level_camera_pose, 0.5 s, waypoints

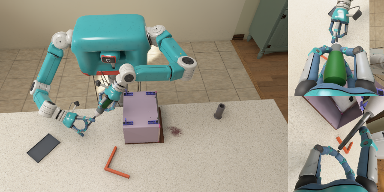R -298 976 622, 84 52 -18, -12 -14 -98, 0, tips 0 -5 111, 75 0 122, 0 6 111, -76 0 122. L -202 845 660, -58 78 -24, -67 -29 68, 27, tips 0 23 122, 21 0 123, 0 -18 122, -21 0 122. Base. Camera 1088, -1 76 65, 100 1 0
R425744405584552482488486402000t500500500i500500500m500500500r500500500 L450711415442578476433471568027t500500500i500500500m500500500r500500500 B500500500

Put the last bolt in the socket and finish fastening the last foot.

R427743406584551480486485402000t500506496m500490493 L450711415442578476433471568012t500477488i460496468m502538466r537496474
